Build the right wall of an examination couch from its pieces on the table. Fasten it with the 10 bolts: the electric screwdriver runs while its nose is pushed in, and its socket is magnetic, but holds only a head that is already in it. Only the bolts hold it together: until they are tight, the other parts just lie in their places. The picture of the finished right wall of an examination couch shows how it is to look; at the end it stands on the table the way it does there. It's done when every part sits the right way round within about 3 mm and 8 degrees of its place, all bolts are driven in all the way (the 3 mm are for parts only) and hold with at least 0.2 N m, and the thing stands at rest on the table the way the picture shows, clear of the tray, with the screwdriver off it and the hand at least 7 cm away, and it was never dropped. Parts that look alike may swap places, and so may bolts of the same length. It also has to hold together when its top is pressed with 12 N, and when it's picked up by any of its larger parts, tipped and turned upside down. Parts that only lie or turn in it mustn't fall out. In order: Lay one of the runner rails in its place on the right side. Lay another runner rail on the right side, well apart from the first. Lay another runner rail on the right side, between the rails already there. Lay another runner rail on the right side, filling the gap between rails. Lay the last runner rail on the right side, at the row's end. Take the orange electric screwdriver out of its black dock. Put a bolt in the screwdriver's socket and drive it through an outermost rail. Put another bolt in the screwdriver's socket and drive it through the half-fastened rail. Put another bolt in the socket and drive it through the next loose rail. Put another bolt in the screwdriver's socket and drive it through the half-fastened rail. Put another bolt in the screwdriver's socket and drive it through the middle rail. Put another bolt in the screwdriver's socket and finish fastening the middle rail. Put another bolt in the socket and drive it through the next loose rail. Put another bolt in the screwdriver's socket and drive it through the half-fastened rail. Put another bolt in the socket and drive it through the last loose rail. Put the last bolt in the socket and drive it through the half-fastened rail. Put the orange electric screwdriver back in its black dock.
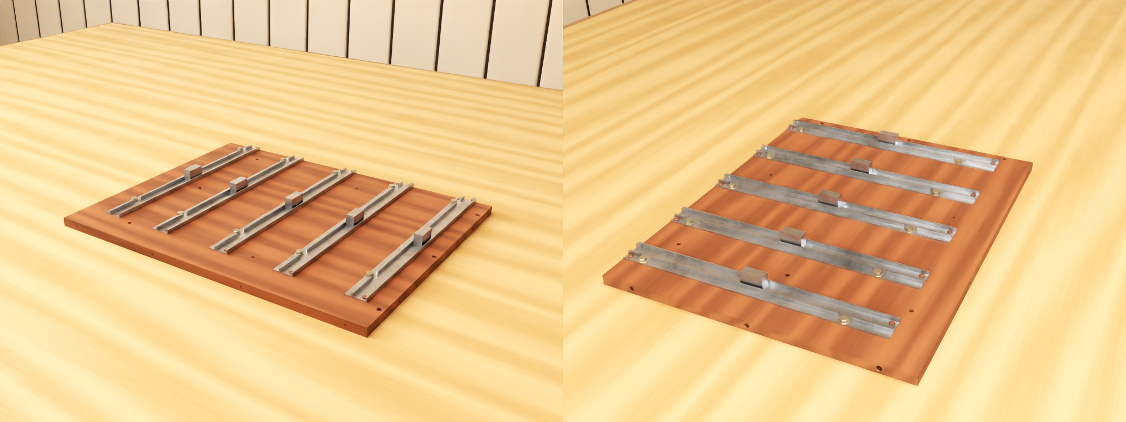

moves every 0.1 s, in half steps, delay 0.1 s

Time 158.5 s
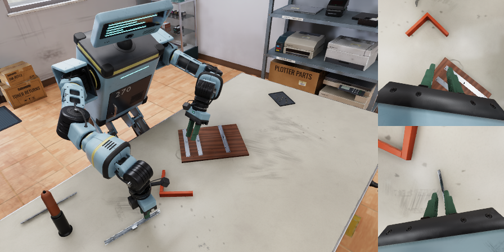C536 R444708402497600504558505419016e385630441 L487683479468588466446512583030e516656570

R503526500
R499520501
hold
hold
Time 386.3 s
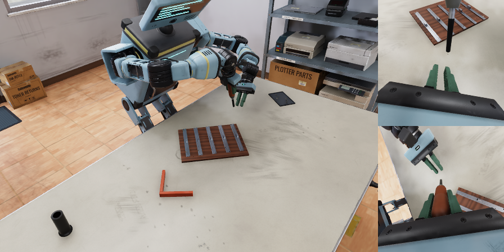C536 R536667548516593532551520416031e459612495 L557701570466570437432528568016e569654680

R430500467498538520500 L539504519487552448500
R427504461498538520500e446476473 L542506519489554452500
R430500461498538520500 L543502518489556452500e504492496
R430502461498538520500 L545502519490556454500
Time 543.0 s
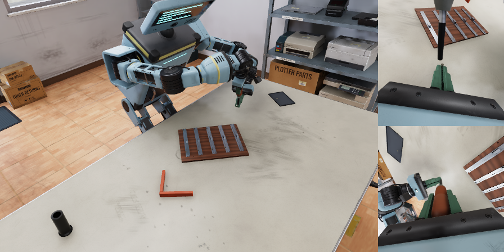C536 R550665548506590544457542420031e472625505 L551701566464565433412500547002e567664679

R495514509
R498512509
R499508507
R495504506 L500498500
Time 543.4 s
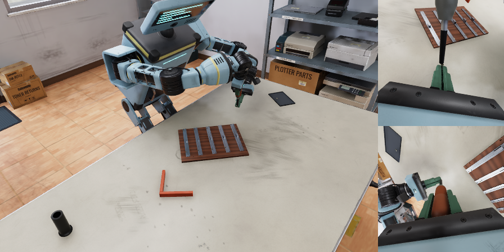C536 R549668550506590544457542420031e472627504 L551701566464565433412500547002e567664679

R492502506499502499500
R485500508495506490500
R481500507493502483500e469488469
R481498510489486477500
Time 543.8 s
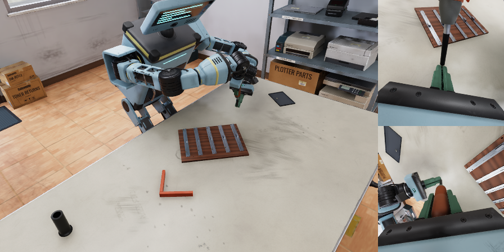C536 R546668551514590541458543420031e467626499 L551701566464565433412500548002e567664679

R485500508486466471500
R490504508483438466500
R499502501481416464500
R500502500480410463500e504512501
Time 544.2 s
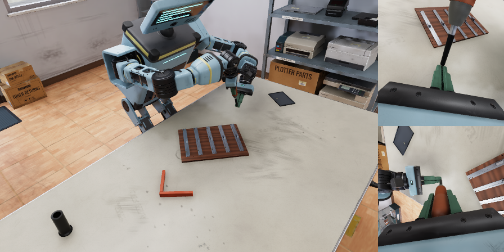C536 R544668552520591537507536407031e465627497 L551700566464565433412500548002e567664679

R499502501480412463500
R499500501480418466500
R500500500484432473500
R501502501491462486500e503500503
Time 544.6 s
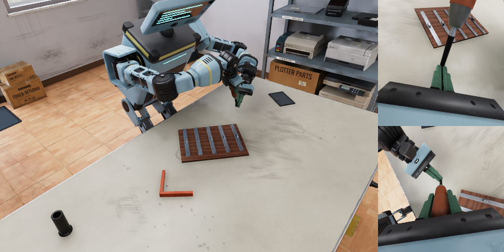C536 R544668553521591537562517423031e465630497 L551700566464565433412500547001e568664679

hold
hold
hold
L500498500
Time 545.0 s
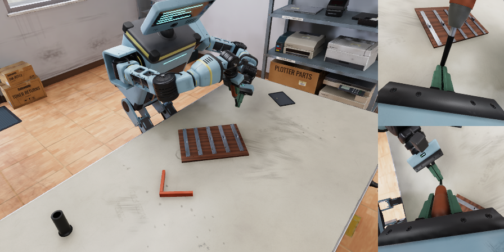C536 R544668553520591537570513429031e465629497 L551701566464565433412500548002e568664679

hold
hold
R499502499500500500500
hold
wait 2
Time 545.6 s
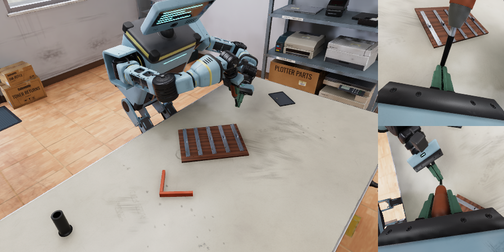C536 R544668552521590537570513429031e465630497 L551701566464565433412500548002e568664679

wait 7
L500500500500498500515
L500500500500498500514
hold
hold
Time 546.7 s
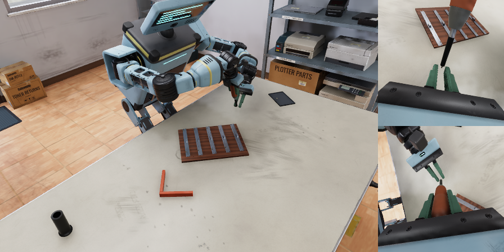C536 R544669552520591537570513429031e465630497 L551700566465565433412500547016e568664679

hold
hold
R500496500
R499492499 L502500507
R497488495 L506502514
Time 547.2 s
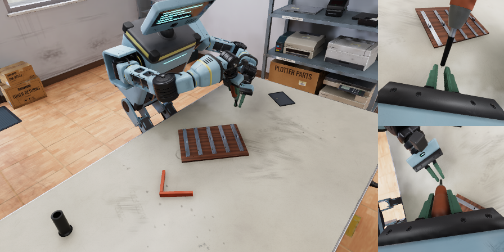C536 R544668552520591537570513429031e465629497 L551701566465565433412500547016e567664680

R499490486500508506500 L517502518507498501500
R503494476501518511500 L528504520516494501500
R504498463499528516500 L542506525524488500500
R503498449500534518500 L555508531530486500500
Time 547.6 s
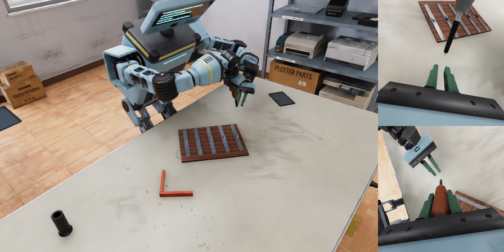C536 R544667547518592534559518421031e465628497 L557701571468572439409495542016e568661681

R501498433498538520500 L570508539531484498500
R500500419498538520500 L582508547532484497500
R501502412498538520500e491484495 L586508551531482496500
R500502414497540519500 L588506552529482494500e508476497
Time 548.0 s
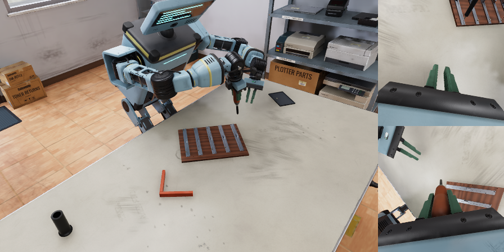C536 R544668531512595529531524408031e463625496 L574703580476585454405488528016e570658680

R498500415495540517500 L588506552529482494500
R501500412497538516500 L588504552529480494493
R500506414495538517500 L585508552531480493500
R501504415495540517500 L588506549529480491500
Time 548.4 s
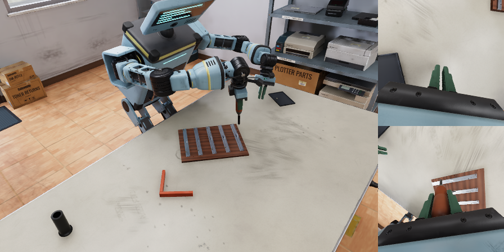C536 R545668509506597522495523403031e464623496 L596704593487595473401489509007e571654678

R501506418494540516500 L583508548528480490500
R502510423492538515500 L577510545528480490500
R504512436492538515500 L569510540526482489500e509490475
R504514450494534513500 L557512535523482489500
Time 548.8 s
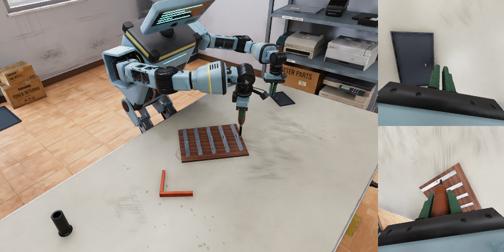C536 R545670495501598517467517407031e469623501 L611706602495599489400494495007e573652673

R503518467495528509500 L540516525518486489500
R502520486495520506500 L521520513512490492500
R501512496497510503500 L507512504507494495500
R501504501499504501500
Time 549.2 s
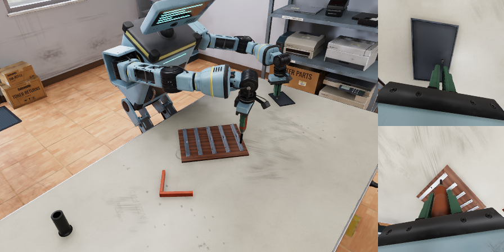C536 R546674490499599514453512413031e472625505 L616709605501600499401500486007e574653670

L501500501501500499500
L500500500
hold
hold
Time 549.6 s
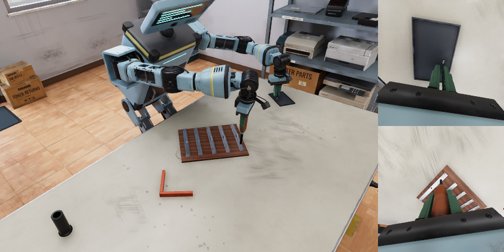C536 R546675490499599514452511413031e473625505 L617709606501600500401501486007e574653670

hold
hold
hold
hold
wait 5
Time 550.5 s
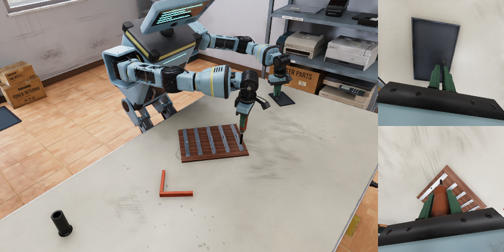C536 R546675490499599514452511413031e473625505 L617709606501600500401501486007e574653670

hold
hold
hold
hold
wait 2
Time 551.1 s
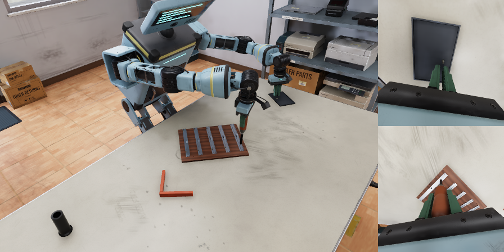C536 R546675490499599514452511413031e473625505 L617709606501600500401501486007e574653670

R497498500
R493506499
R487512499
R490512499
R496508502
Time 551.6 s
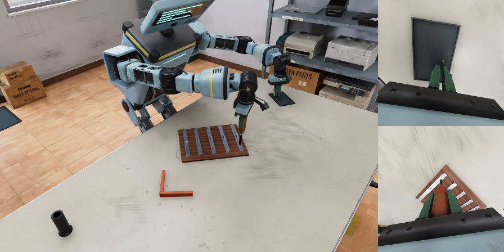C536 R544677490499599514452511413031e470626502 L617709605501600500401501486007e574653670

R499504507
R499500507
R499500513493500499500
R500500518484500499500
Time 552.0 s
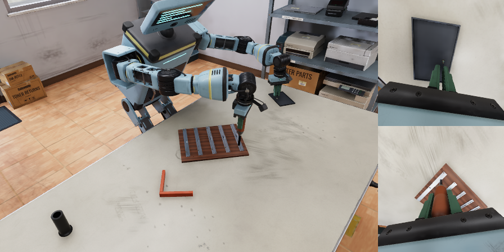C536 R544677491499599513452511413031e468626500 L617709606501600500401501486007e574653670

R498500523482500500500
R498502520484500499500
hold
hold
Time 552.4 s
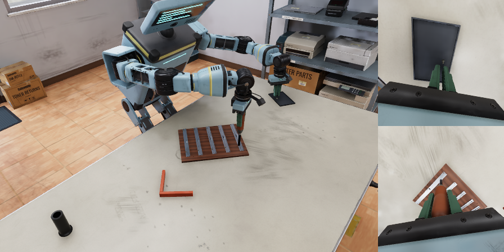C536 R544678495500600500452500412031e466624499 L617709606501600500401501486007e574653670

Re502492504
Le500498500
hold
hold
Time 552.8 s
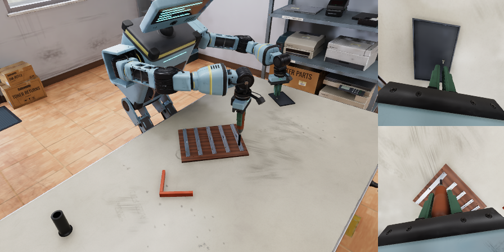C536 R544678495500600500452500412031e466624498 L616710606501600500401501486007e574653670

hold
hold
hold
hold
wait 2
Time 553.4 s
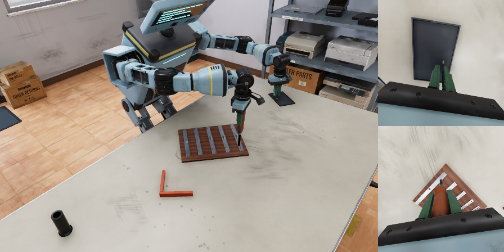C536 R544678495500600500452500412031e466624499 L617709606501600500401501486007e574652670

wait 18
R500498503499500501500
hold
hold
hold
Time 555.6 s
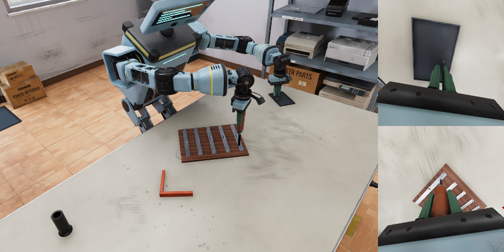C536 R544678496499600500452499412031e467624499 L617709606501600500401501486007e574652670

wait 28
R499500499
R499506499
R500512500
R499514501
